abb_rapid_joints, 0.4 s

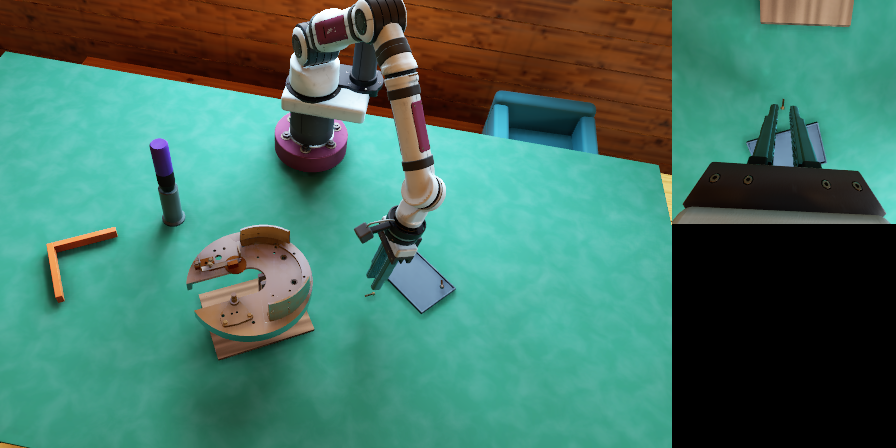R joints -35 44 95 -32 53 -84, 380 200 58, 9 -20 -98, -89 -46 1, 16. Camera 1067 175 1042, -63 -6 -77, -18 98 7
MoveAbsJ [-34.8,43.7,95.0,-32.0,52.5,-83.7], vmax, fine, tool0;
g_MoveTo 16.3;

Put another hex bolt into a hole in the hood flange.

MoveAbsJ [-45.0,50.6,89.5,-52.7,65.3,-66.9], vmax, fine, tool0;
